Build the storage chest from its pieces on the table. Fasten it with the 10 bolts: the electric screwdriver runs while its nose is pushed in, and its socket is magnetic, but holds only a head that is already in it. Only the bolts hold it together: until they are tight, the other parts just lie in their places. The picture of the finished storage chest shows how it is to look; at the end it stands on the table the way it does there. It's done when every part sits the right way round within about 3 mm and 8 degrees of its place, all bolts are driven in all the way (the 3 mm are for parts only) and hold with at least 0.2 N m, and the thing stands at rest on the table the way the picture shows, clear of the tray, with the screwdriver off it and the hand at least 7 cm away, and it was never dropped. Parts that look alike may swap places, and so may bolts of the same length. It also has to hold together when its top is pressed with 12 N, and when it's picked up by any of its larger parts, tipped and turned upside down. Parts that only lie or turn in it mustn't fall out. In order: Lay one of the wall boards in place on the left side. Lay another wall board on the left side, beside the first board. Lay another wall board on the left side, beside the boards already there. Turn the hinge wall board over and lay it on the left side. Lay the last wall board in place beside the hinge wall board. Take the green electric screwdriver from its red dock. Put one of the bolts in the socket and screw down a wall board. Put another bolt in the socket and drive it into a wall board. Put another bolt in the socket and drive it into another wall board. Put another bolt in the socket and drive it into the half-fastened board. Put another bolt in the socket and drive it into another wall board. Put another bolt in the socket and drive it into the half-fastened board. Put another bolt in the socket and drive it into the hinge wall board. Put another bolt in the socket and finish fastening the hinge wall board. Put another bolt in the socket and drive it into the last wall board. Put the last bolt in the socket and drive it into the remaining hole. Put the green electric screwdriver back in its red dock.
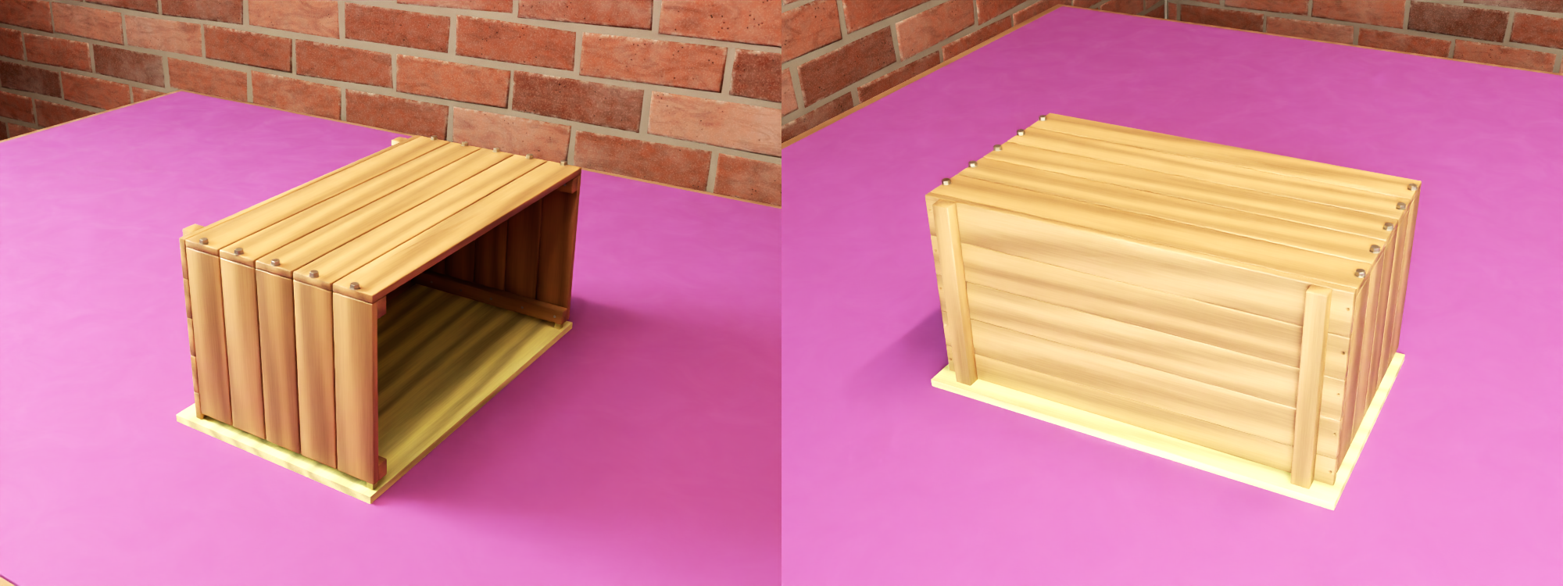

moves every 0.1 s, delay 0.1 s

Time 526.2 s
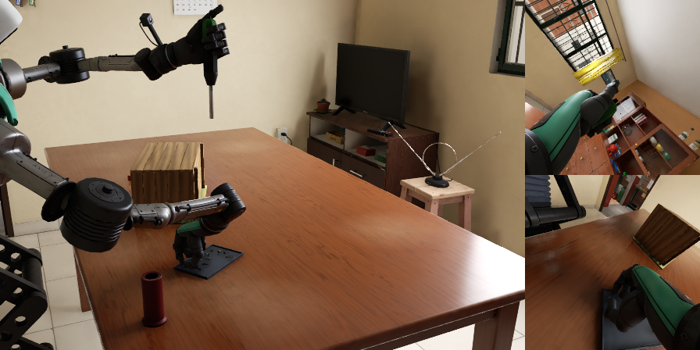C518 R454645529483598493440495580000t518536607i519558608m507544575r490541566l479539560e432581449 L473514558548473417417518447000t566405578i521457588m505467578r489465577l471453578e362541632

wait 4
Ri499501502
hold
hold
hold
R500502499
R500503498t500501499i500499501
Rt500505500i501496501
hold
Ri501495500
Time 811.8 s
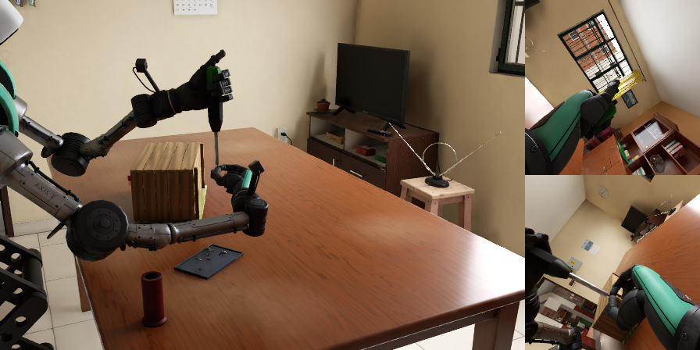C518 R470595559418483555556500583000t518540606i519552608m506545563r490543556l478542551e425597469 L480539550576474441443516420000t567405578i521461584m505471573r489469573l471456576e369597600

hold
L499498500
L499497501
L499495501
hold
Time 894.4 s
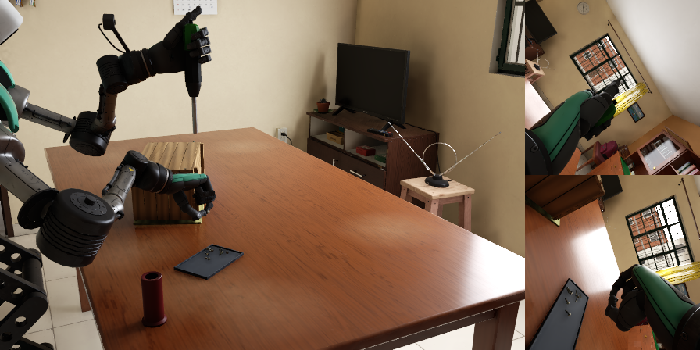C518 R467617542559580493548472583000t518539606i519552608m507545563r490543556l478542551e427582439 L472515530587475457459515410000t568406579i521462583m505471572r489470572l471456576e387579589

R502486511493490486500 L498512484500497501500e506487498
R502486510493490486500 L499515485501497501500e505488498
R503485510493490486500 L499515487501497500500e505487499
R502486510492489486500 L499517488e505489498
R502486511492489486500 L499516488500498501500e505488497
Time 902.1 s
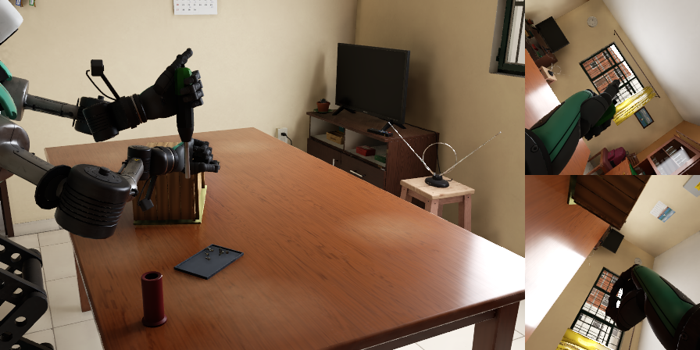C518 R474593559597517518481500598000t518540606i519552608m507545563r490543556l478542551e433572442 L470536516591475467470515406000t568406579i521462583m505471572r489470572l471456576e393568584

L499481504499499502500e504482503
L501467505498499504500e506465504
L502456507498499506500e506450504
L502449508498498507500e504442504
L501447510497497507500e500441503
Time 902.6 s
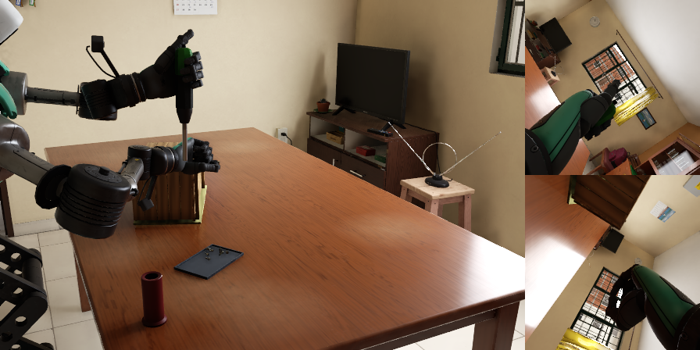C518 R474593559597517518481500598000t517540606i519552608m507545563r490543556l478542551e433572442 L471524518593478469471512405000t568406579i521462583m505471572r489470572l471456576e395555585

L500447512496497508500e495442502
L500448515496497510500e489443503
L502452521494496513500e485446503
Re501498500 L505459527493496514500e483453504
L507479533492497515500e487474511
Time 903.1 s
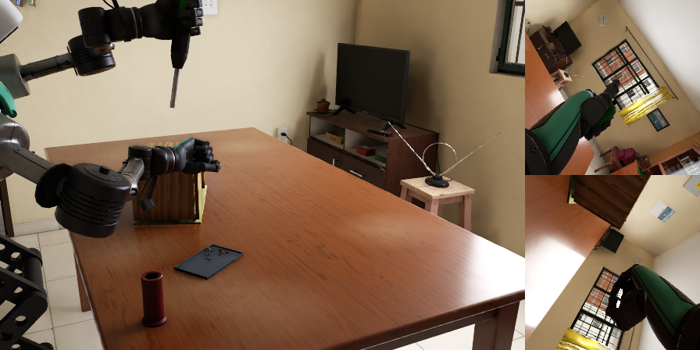C518 R474593559597517518481500598000t517540606i519552608m507545563r490543556l478542551e433571442 L472498525596490475475500403000t567406579i521462583m505471572r489470572l471456576e392526587

L511503536492500513500
L513516533496507505500
L511530527499513498500
L505534520502516492500e493548545
L501531514503516490500e492557537
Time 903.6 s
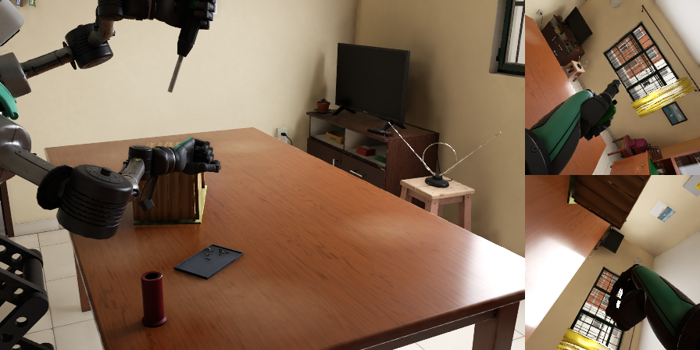C518 R474593559597518518481500598000t517540606i519552608m507545563r490543556l478542551e433572442 L478501541595500469470487406000t567406579i521462583m505471572r489470572l471456576e387527600

L502531509503516489500e490560530
L504530507503516488500e486558523
L505532508503516488500e483558519
L503527509503515488500m500498495e480555513
L501530508503515489500e479555507
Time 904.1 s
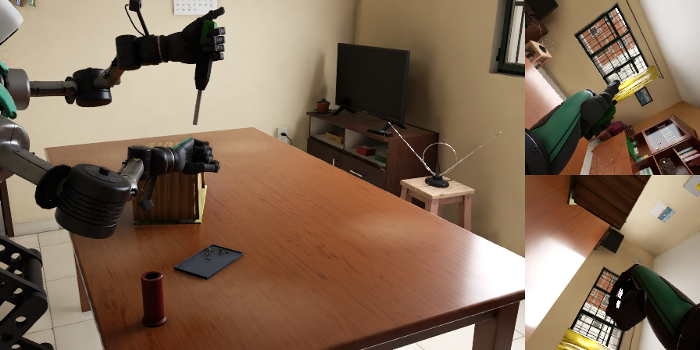C518 R474593559597517518481500598000t517540606i519552608m507545563r490543556l478542551e433572442 L479516545581484443443501418000t567405579i521462583m505471572r489470572l471456576e381557615

L500530506503514489500e479553500
Rt500504497 L500532504502510492500e481549493
L499531502501505496500e485543488
L499523500501502499500
L499515499e493519491
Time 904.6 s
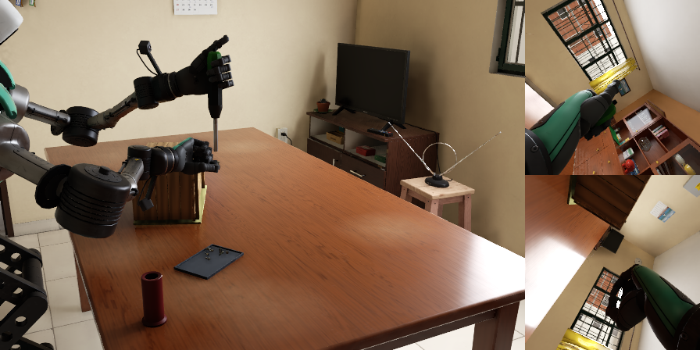C518 R474593559597518518481500598000t517540606i519552608m507545563r490543556l478542551e433572442 L479532548565475428429514431000t567405579i521462583m505471572r489470572l471456576e371583613

L499505499i500501497r500499496
L499501499500500500500
hold
hold
hold
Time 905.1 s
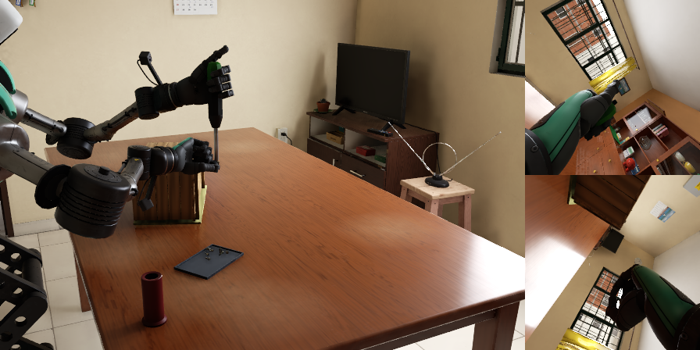C518 R474593559597517518481500598000t517539606i519552608m507545563r490543556l478542551e433572442 L479536548565475428429515431000t567405579i521462583m505471572r489470571l471457576e369589610

hold
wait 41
L501500501
L503500502
L503500502
L502499501
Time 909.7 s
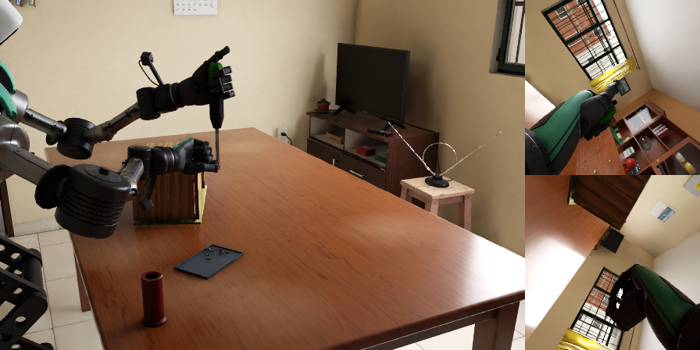C518 R474593559597517518481500598000t517539606i519552608m507545563r490543556l478542551e433572442 L480537549565475428429515431000t567405579i521462583m505471572r489470571l471457576e370589610

hold
hold
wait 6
Ri501495497
hold
hold
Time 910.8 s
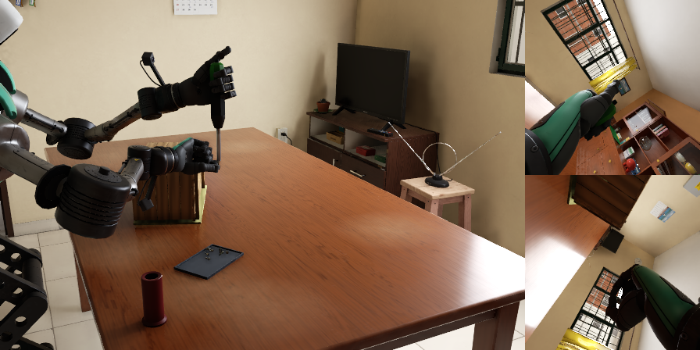C518 R474593559597517518481500598000t517539606i519552608m507545563r490543556l478542551e433572442 L480537549565475428429515431000t567405579i521462583m505471572r489470571l471457576e370589610

Ri501496497
hold
hold
hold
Rt500504498
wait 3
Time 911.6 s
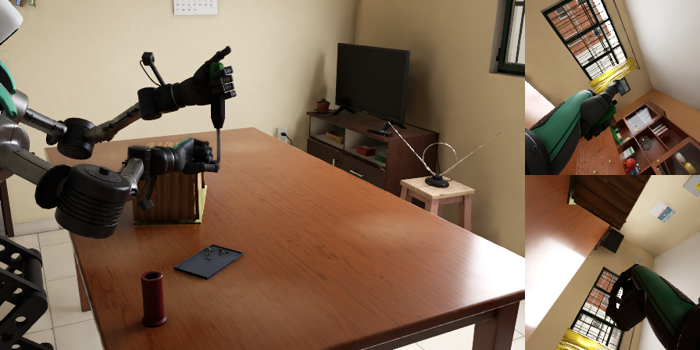C518 R474593559597517518481500598000t517539606i519552608m507545563r490543556l478542551e433572442 L480537549565475428429515431000t567405579i521462583m505471572r489470571l471457576e370589610

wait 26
L499499499
Le499506495
L498499499
R499499499
hold
L500499500
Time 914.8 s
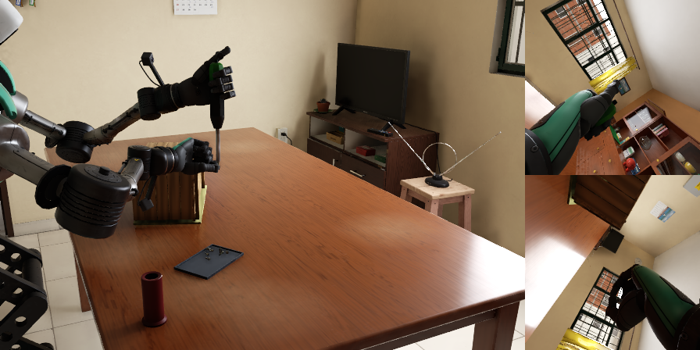C518 R473593559597517518481500598000t517539606i519552608m507545563r490543556l478542551e433572442 L480537549565475428429515431000t567405579i521462583m505471572r489470571l471457576e369591608

hold
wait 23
Rt501505498
hold
hold
hold
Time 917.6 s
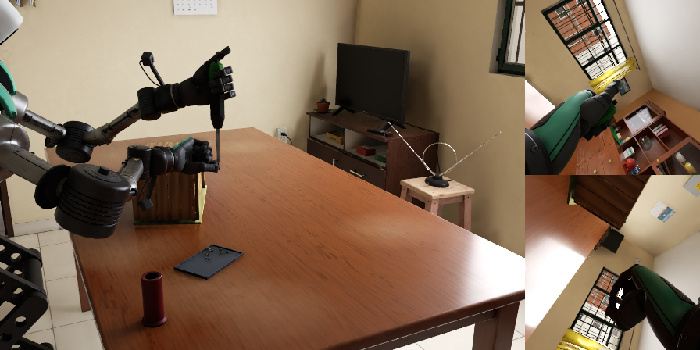C518 R473593559597517518481500598000t517540606i519552608m507545563r490543556l478542551e433572442 L480537549565475428429515431000t567405579i521462583m505471572r489470571l471457576e369591608

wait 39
Ri501496498
hold
hold
hold
hold
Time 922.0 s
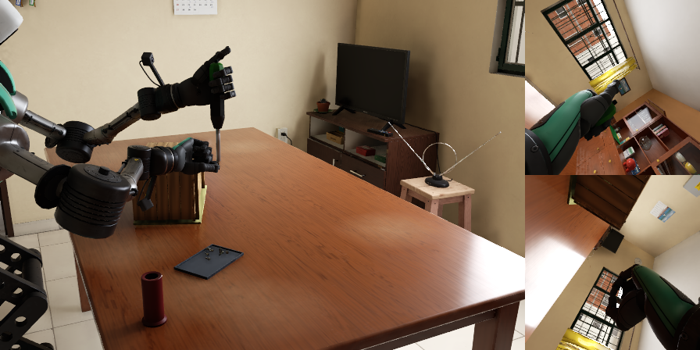C518 R473593559597517518481500598000t518540606i520552608m507545563r490543556l478542551e433572442 L480537549565475428429515431000t567405579i521462583m505471572r489470571l471457576e369591608

hold
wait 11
Ri500495497
hold
hold
L499499499
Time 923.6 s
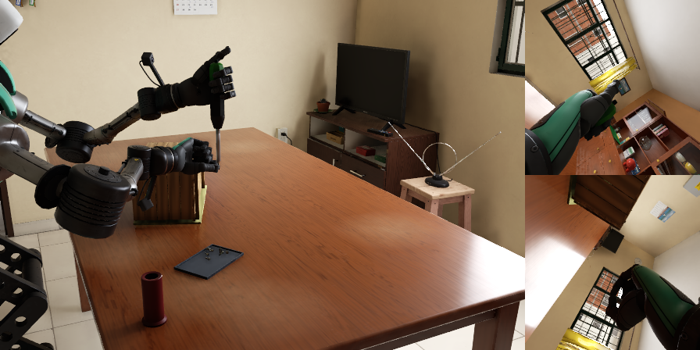C518 R473593559597517518481500598000t517540606i519552608m507545563r490543556l478542551e433572442 L480537549565475428429515431000t567405579i521462583m505471572r489470571l471457576e369591608

L498500499501501500500
L498501498
L500501500501498500500e499508492
L502499502500496500500
L502498502500494501500
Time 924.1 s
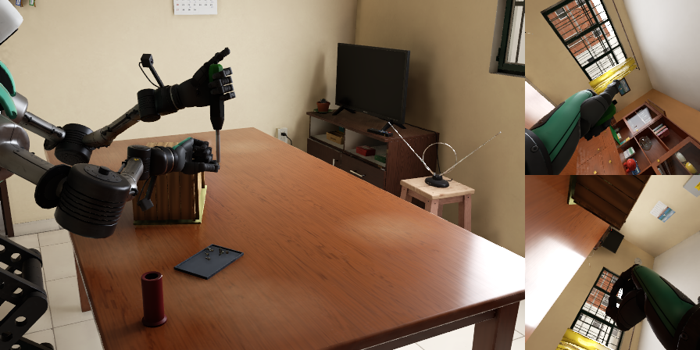C518 R473593559597518518481500598000t518540606i519552608m507545563r490543556l478542551e433572442 L480538549566475429430515430000t567405579i521462583m505471572r489470571l471457576e369592607

L501498501501495500500m500498495
L498499498501499500500r500499496
L497499498501504500500e498502500
L497499497501509500500
L498499498501511500500
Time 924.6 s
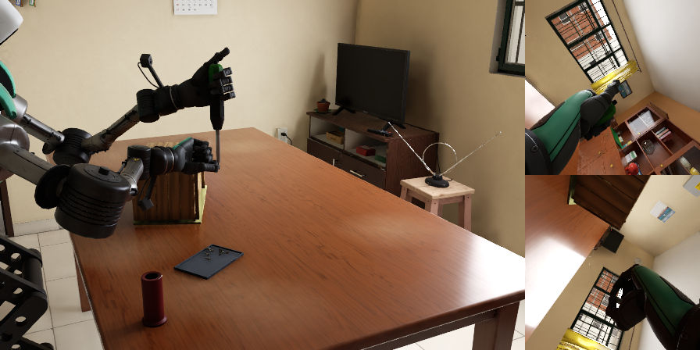C518 R473593559597518518481500598000t518540606i519552608m507545563r490543556l478542551e433572442 L480538549566475429431515430000t567405579i521462583m505471572r489470571l471457575e369595604

L499499499501509501500
L499499500500506501500
L499499499500501500500
L499499499501497500500
L499499499501495500500
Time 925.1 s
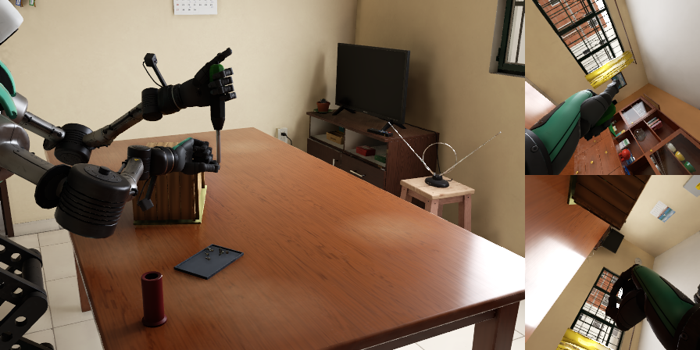C518 R473593559597518518481500598000t518540606i519552608m507545563r490543556l478542551e433572442 L479538548559475423424515437000t567405579i521462583m505471572r489470571l471457575e368592608

L499499500501495500500
L500499500500496500500
Li500501497
R500499500 L500498500
L500496500
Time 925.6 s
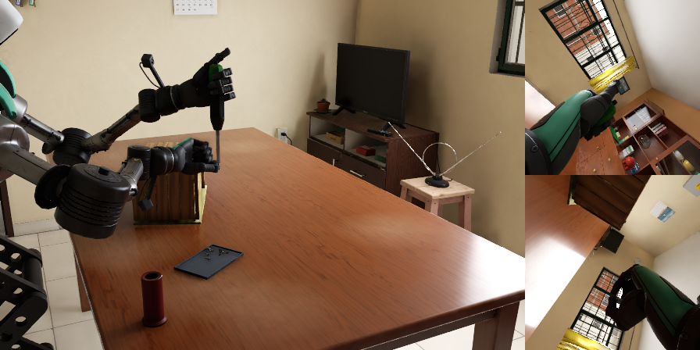C518 R473593559597518518481500598000t518540606i519552608m507545563r490543556l478542551e433572442 L480538548564475427428515432000t567405579i521462582m505471572r489470571l471457575e369595604

hold
hold
Rt500504498
hold
hold
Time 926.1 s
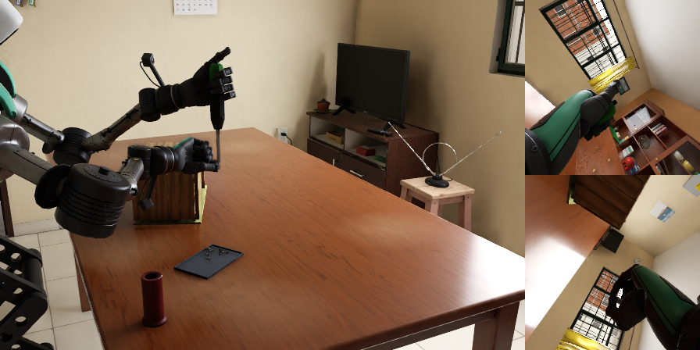C518 R474593559597517518481500598000t517540606i519552608m507545563r490543556l478542551e433572442 L480537548564475427428515432000t567405579i521462582m505471572r489470571l471457575e369595605

hold
hold
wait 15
Rt501502499i501497499
Rt500501500i500499500
Rt500499500i500501500
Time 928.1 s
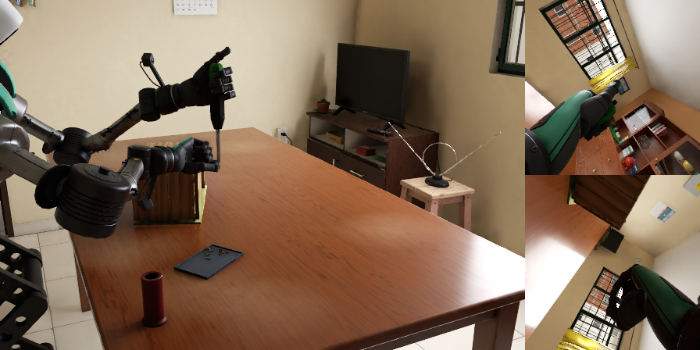C518 R474593559597518518481500598000t517540606i519552608m507545563r490543556l478542551e433572442 L480537548564475427428515432000t567405579i521462582m505471572r489470571l471457575e369595604

Rt500498500i500502500
Rt500497500i500503500
Rt500497500i499504500
Ri499504500m500499504r500499504l500500502
Rm500498507l500499503
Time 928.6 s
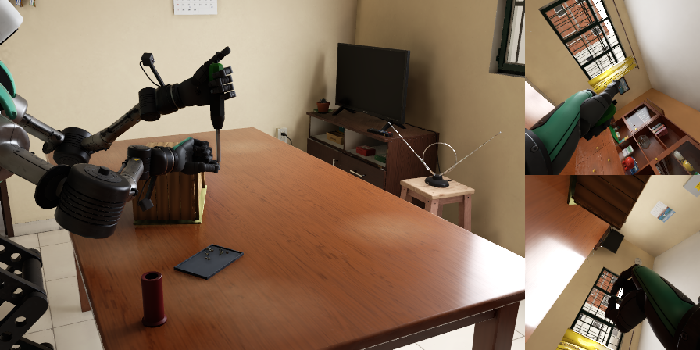C518 R474593559597518518481500598000t517536607i519556608m507545563r490543556l478542551e433572442 L480537548564475427428515432000t567405579i521462582m505471572r489470571l471457575e369595605

Rm500499509r500498507l501498506
Ri500500499m500500503
R497500499t501500500m500500502r499500503l500500503 L499496499
R490502498m500500502r500500502l500500502 L499490499
R485502498500502502500r500500502l500500502 L498483500
